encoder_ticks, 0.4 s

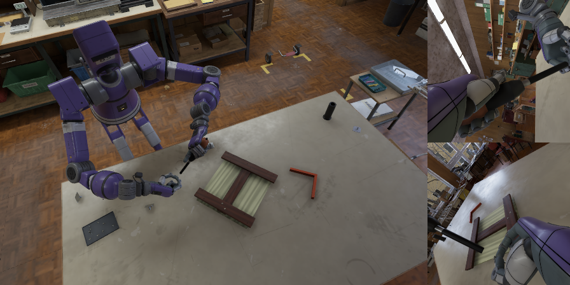R joints 71 27 -38 85 88 -58 48, 559 21 152, -37 88 -29, 89 25 -37, 0, tips 18 40 106, 20 52 108, 6 45 64, -10 42 58. L joints 95 56 -64 110 41 -26 -7, 641 128 277, 82 -5 -57, -26 86 -44, 0, tips 65 -96 78, 21 -30 74, 5 -26 66, -11 -25 62. Torso joints 382. Base. Camera 1135 -140 1119, -52 33 -79, 59 80 -5
2855,2350,1616,3017,3054,1386,2598,0,18,40,106,20,52,108,6,45,64,-10,42,58,3126,2682,1325,3302,2517,1751,1967,0,65,-96,78,21,-30,74,5,-26,66,-11,-25,62,382,0,0,2048

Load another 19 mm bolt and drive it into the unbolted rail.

2847,2344,1617,3022,3047,1402,2616,0,18,43,105,20,50,106,6,45,65,-10,42,58,3121,2680,1327,3304,2512,1748,1971,0,65,-96,79,21,-30,70,5,-29,61,-11,-29,57,383,0,0,2048
